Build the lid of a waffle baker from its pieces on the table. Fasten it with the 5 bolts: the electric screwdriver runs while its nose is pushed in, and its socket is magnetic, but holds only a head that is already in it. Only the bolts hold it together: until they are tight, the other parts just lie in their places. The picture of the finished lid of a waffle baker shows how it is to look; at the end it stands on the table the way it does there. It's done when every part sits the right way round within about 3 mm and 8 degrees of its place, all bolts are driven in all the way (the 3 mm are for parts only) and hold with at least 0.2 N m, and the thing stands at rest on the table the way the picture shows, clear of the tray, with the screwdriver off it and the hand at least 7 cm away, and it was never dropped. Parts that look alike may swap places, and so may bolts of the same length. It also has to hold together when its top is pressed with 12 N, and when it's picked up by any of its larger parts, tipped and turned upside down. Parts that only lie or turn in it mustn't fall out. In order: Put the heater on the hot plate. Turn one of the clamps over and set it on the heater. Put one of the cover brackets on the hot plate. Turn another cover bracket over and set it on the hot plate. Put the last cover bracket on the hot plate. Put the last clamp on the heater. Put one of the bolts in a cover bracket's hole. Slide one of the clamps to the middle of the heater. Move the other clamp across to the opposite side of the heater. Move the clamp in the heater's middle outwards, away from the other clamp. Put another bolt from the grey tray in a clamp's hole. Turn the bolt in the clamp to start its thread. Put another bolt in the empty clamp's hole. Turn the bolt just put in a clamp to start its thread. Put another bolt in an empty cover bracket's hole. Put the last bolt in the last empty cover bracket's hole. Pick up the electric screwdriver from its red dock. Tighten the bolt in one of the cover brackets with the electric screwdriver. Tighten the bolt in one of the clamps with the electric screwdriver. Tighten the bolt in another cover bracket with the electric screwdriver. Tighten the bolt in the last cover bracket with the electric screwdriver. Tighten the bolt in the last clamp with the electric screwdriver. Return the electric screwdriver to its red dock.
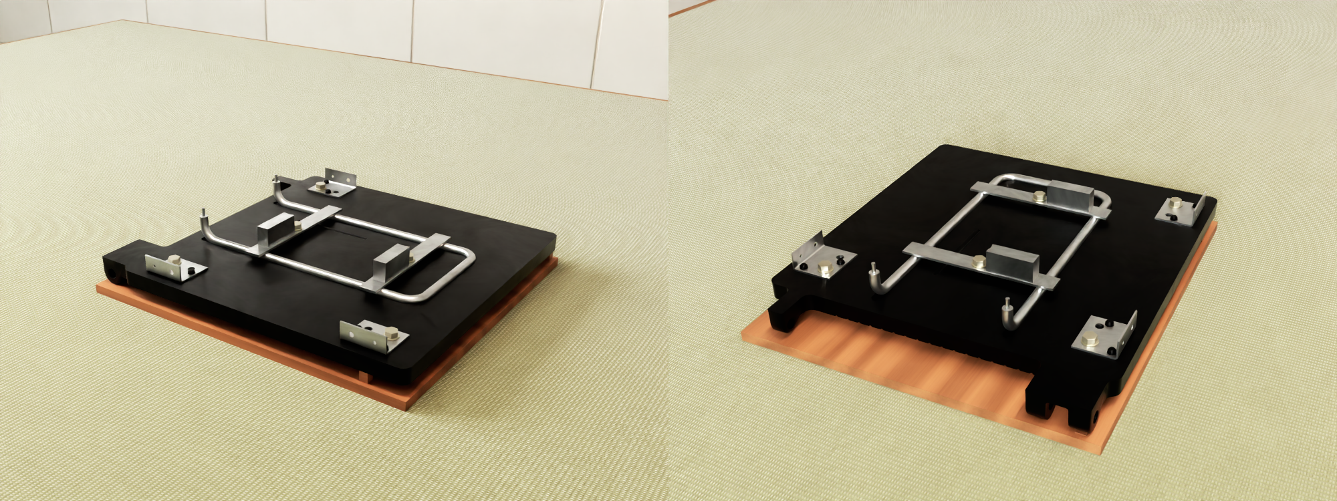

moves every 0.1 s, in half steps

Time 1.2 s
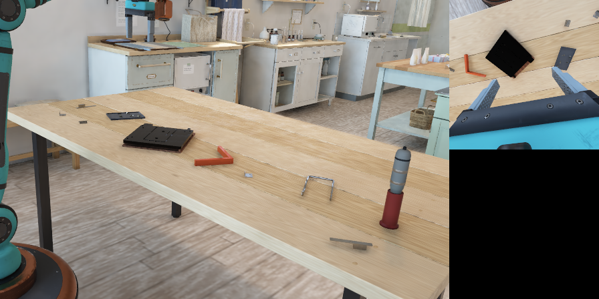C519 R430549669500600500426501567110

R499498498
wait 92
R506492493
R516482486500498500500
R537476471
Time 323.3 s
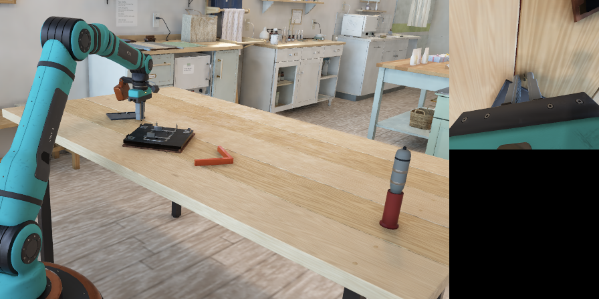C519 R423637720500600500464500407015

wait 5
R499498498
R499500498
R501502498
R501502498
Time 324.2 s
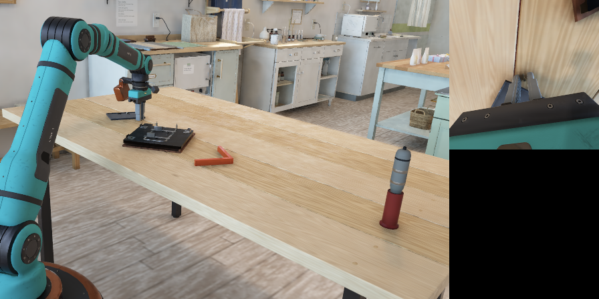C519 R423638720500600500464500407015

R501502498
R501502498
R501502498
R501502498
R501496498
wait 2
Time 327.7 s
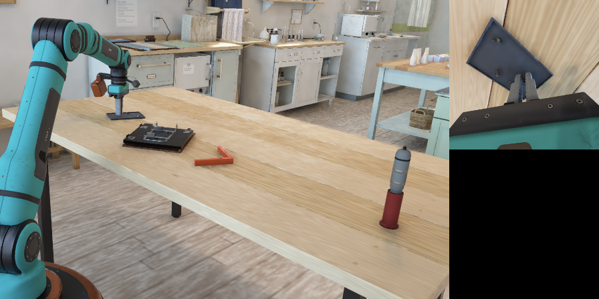C519 R399636727500600500484500401008

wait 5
R499498498
hold
R499500498
R501502498
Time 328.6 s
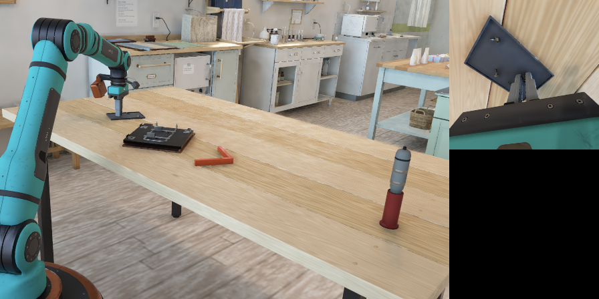C519 R398637727499600500484500401008

R501502498
R500504500
R500504500
R500504500
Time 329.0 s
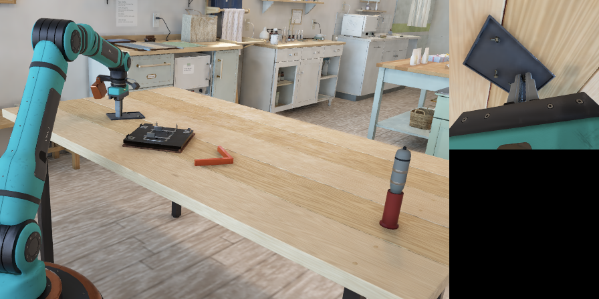C519 R399638727500600500484500401008

R501496498
hold
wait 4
R499496498501500498514
R499496498502500499508
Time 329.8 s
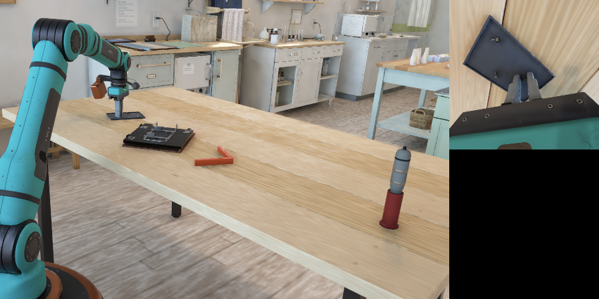C519 R399638727500600500484500401015

hold
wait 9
R501498498
R501494498
R501486498
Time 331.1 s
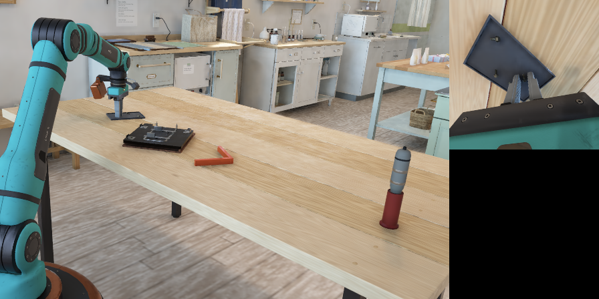C519 R398638727500600501484501401016

R500474500500504500500
R501460504500516500500
R503450511500530500500
R505446520500550500500
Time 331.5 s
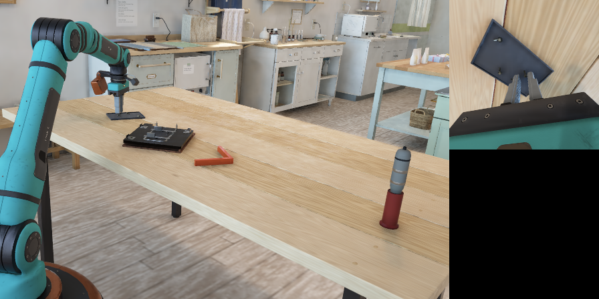C519 R398634728500600501479501402016

R506450524500564500500
R507452525500572500500
R510454524500572500503
R510456524500572500500
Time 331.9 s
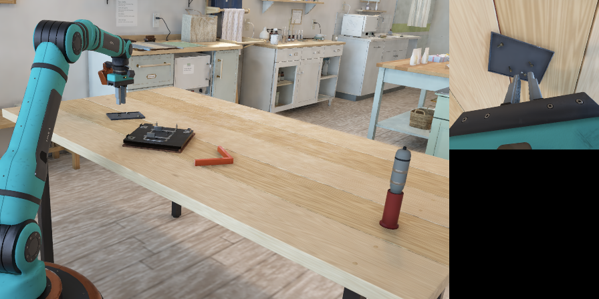C519 R400624733500600500439501421018

R509460526500572500500
R507468527500570500496
R507478525502560501500
R506494516500544500500
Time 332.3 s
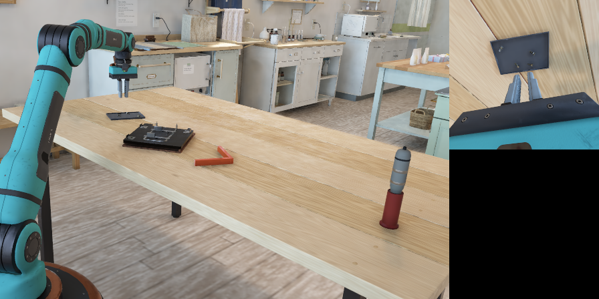C519 R401619738500600500412500453015

R504504507500526500500
hold
R501504498
hold
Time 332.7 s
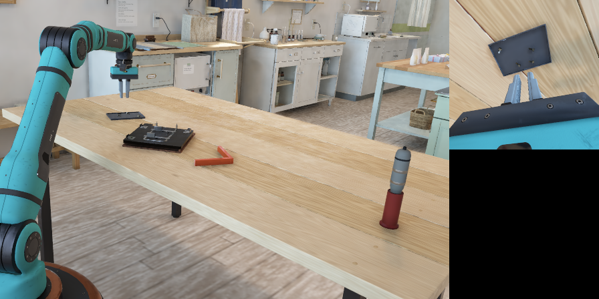C519 R402620739500600500407500463015

hold
hold
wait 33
R499488496502510501500
R498476493506524502500
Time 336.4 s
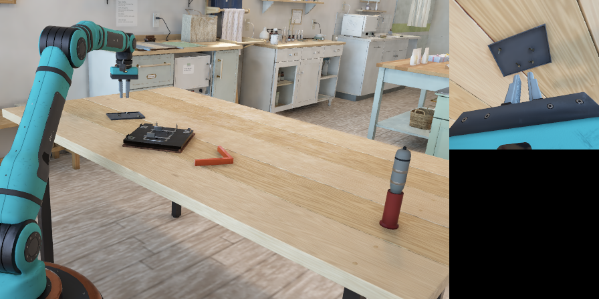C519 R402619739500600500406500466015

R497472489510540501500
R496480486516554502500
R496492484520562502500
R497502482523566500500
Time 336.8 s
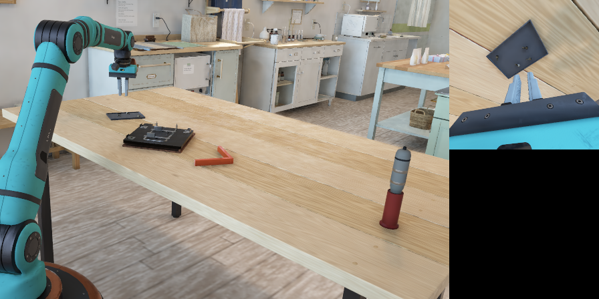C519 R401617737501600510400501498015

R497506482523566498500
R496508484524566496500
R496510486523566494500
R497508487524566490500
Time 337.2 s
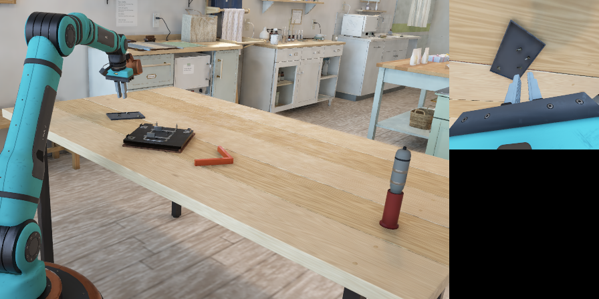C519 R401619735510597521408501538015

R496508486522566488500
R494508484520566487500
R495510482519566485500
R496512484518566482500
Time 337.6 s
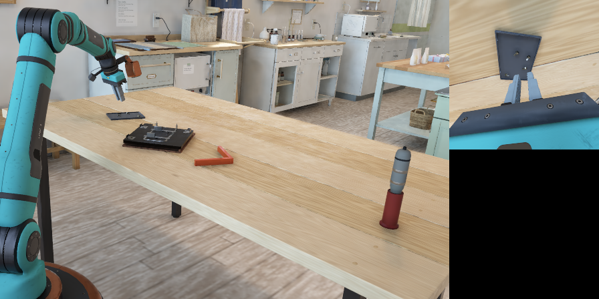C519 R400621733527593526430501572015

R496510486516566482500
R496510486512566479500
R494510486510566478500
R496512486508566477500
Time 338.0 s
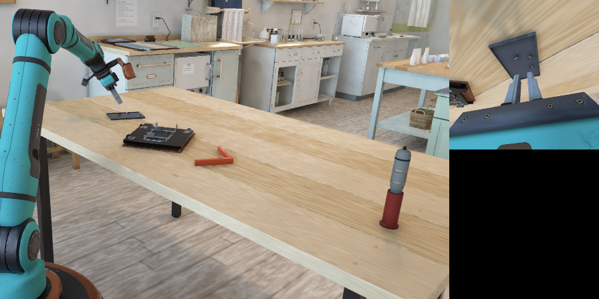C519 R399624731548586517464501593015

R496512486507566475500
R498514485504566472500
R496518486500562469500
R497520489500554465500
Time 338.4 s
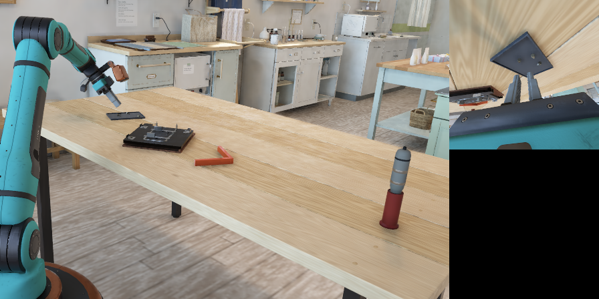C519 R399627729564577498503501600015

R496520491497540466500
R498518493496526470500
R500512494496514478500
hold
